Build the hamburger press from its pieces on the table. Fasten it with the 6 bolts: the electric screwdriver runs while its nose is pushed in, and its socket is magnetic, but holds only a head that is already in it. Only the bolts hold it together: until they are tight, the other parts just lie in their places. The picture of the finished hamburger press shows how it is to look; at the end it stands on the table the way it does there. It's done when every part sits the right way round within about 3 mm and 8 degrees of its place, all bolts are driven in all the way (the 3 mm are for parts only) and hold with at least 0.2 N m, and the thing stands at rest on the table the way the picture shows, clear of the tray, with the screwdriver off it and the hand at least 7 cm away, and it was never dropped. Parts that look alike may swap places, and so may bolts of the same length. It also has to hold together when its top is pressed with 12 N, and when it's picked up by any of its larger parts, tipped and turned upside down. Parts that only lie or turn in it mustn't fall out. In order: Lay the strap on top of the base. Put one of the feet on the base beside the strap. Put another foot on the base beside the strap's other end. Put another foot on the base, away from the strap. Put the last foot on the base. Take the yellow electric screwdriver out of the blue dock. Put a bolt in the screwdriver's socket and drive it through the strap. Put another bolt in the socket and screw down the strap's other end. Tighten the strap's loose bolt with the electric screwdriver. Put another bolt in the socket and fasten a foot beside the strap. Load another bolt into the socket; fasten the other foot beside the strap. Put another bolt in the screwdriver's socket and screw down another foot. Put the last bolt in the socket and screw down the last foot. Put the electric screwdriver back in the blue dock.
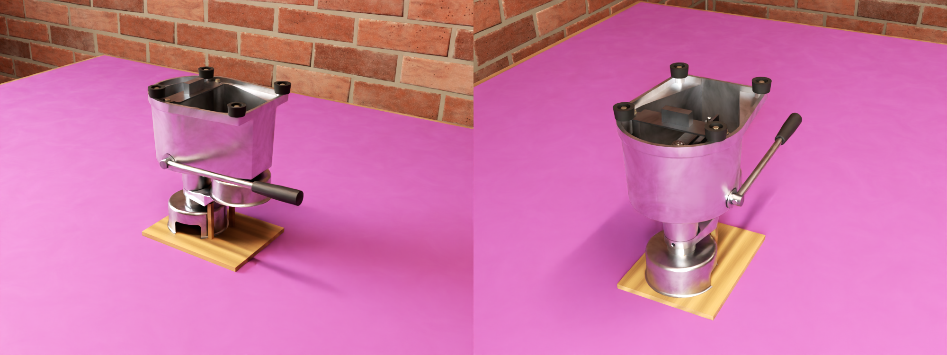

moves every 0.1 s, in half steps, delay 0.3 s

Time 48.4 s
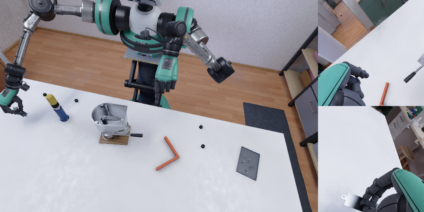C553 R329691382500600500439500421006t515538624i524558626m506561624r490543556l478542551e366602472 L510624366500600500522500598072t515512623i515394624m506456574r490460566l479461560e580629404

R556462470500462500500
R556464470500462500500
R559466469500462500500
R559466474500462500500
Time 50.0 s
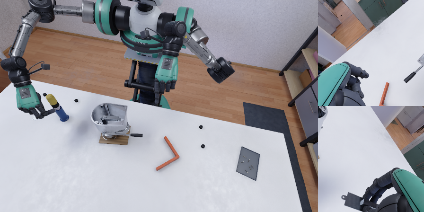C553 R382664362500600500543500410006t514538624i524558626m506561624r490543556l478542551e369600465 L509624366500600500522500598072t515512623i515394624m506456574r490460566l479461560e580629404

R588480500501462498500
R587478502501464498500
R589476502501464498500
R593478504500462500500
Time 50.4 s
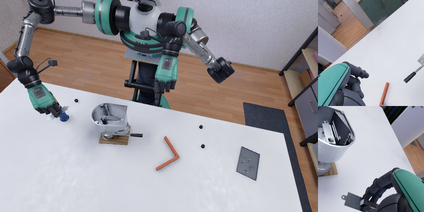C553 R399660361499600500566501425006t514538624i524558626m506561624r490543556l478542551e372598459 L509624366500600500522500598072t515512623i515394624m506456574r490460566l479461560e580630404

R595480504500462500500
R593480504500462500500
R589482502501462498500
R588480504501462498500
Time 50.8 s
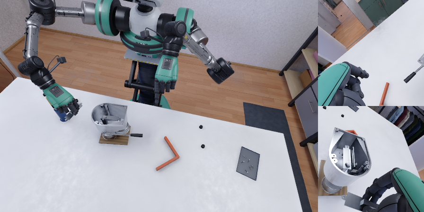C553 R418655361499600500584501446006t514538624i524558626m506561624r490543556l478542551e377595452 L509624366500600500522500598072t515512623i515394624m506456574r490460566l479461560e579630404

R580486505501466498500
R562508507498474499500
R539528504498484499500
R518532503500492500500
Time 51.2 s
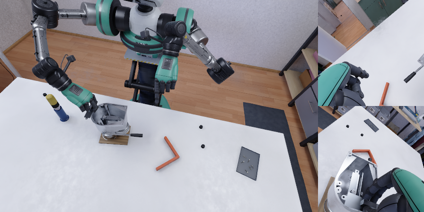C553 R437651362500600500596500471006t514538624i524558626m506561624r490543556l478542551e384595443 L509624366500600500522500598072t515512623i515394624m506456574r490460566l479461560e579630404

R504524500
hold
hold
hold
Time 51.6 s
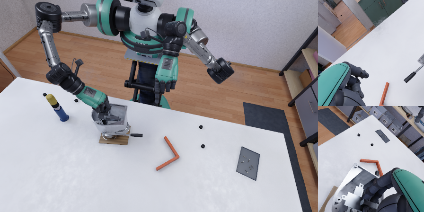C553 R447655363500600500599500484006t514538624i524558626m506561624r490543556l478542551e388597438 L510624366500600500522500598072t515512623i515394624m506456574r490460566l479461560e579630404

hold
hold
hold
hold
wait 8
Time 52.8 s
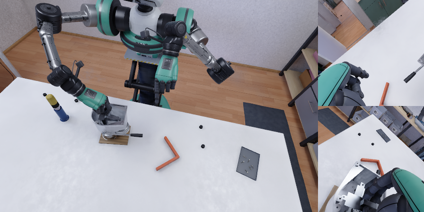C553 R447657362500600500599500484006t514538624i524558626m506561624r490543556l478542551e388597438 L510624366500600500522500598072t515512623i515394624m506456574r490460566l479461560e579630404

hold
R499500502500504500500
R497502501500508500500
R498502499500514500500
R498504499500516500500
R499508502
R499508504
R499504502
